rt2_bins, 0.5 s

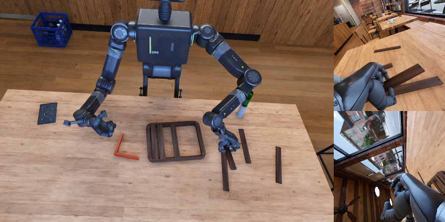R 528 -210 1058, -2 64 77, 78 50 -39, 25, tips 17 19 106, 17 74 108, 6 44 74, -10 40 66, -21 39 60. L 535 358 836, 34 2 -94, 11 -99 2, 14, tips 17 -27 107, 17 -66 108, 7 -45 62, -10 -43 56, -22 -41 51. Base. Camera 1090 2 1881, -61 3 -79, -2 100 6

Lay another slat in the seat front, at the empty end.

0 128 128 128 128 128 128 191 128 128 128 128 128 128 128 128 128 128 128 128 128 128 128 129 133 112 128 129 129 255 128 128 128 128 128 128 128 128 128 128 128 128 128 128 128 128 128 128
